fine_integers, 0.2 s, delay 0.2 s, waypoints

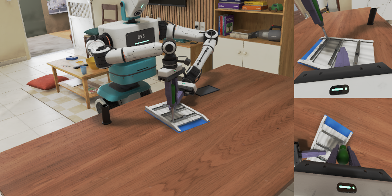R 553 -165 127, 1 0 -100, 21 -98 0, 35. L 449 -74 29, 19 -87 -46, -98 -21 -1, 0. Base. Camera 1553 -1097 722, -73 57 -39, 64 77 -7
55350,-16490,12699,-31213,-3388,-123,3461,44937,-7427,2941,17449,-14126,10647,0,0,0,0

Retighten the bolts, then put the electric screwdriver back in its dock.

55357,-16571,12310,-31235,-3289,-188,0,44966,-7371,2453,17526,-14155,10538,0,-6,0,-1
